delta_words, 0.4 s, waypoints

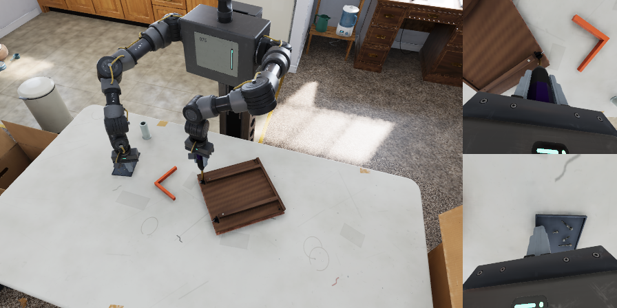R -470 1144 874, 0 100 0, -99 0 -16, 0. L -120 1000 804, 0 100 0, -89 0 45, 34. Base. Camera 1166, 1 76 65, 100 -1 0

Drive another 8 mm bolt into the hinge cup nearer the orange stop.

R left 4 up 7 away 1 ccw 7 open 14 L down 5 near 1 tipaway 0 close 33 B500500500
